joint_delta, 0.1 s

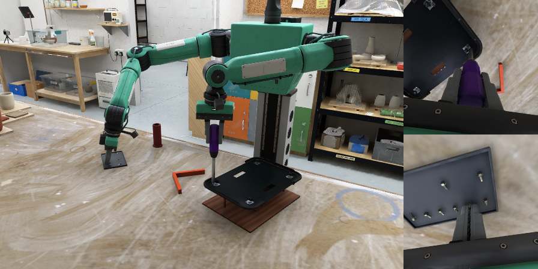R joints 77 51 -106 75 -108 58 -103, 677 -461 17, 19 -17 -97, 68 73 0, 2. L joints 98 16 -104 70 -79 81 77, 701 64 244, 0 0 -100, 42 -91 0, 29. Torso joints 658. Base. Camera 1539 510 650, -80 -47 -38, -51 86 1

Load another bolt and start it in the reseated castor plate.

R503501501504500504501502 L500499500499500500500490 B500500500
